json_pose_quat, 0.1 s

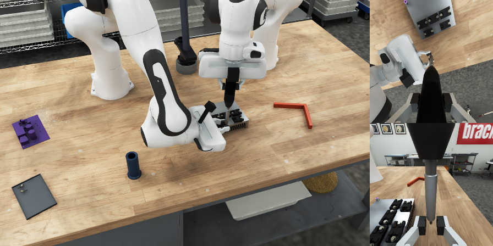R 525 -35 109, 0 99 -10, 100 0 0, 16. L 525 -27 276, 8 -3 -100, 34 94 0, 34. Camera 1307 -427 917, -70 22 -68, 30 95 0
{"right": {"position": [0.525, -0.035, 0.109], "rotation": [0.475, -0.524, -0.525, -0.473], "gripper": 0.016}, "left": {"position": [0.525, -0.027, 0.276], "rotation": [0.043, 0.173, 0.984, -0.006], "gripper": 0.034}}

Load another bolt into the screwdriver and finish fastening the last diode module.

{"right": {"position": [0.525, -0.037, 0.109], "rotation": [0.474, -0.525, -0.525, -0.472]}, "left": {"position": [0.525, -0.027, 0.279], "rotation": [0.044, 0.173, 0.984, -0.006], "gripper": 0.000}}
